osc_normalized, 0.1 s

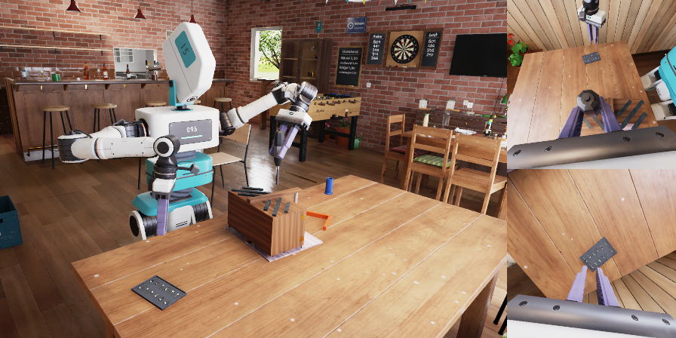R 484 -313 958, -1 -11 -99, 80 -59 6, 23. L 518 130 1141, 2 -56 -83, -100 -4 0, 34. Base. Camera 1385 -744 1457, -72 63 -30, 65 76 4

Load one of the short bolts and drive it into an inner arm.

[0.019, -0.010, -0.041, 0.007, -0.019, -0.165, 0.67, -0.008, -0.128, 0.026, 0.000, -0.004, 0.073, 0.62, 0.000, 0.000, 0.000]
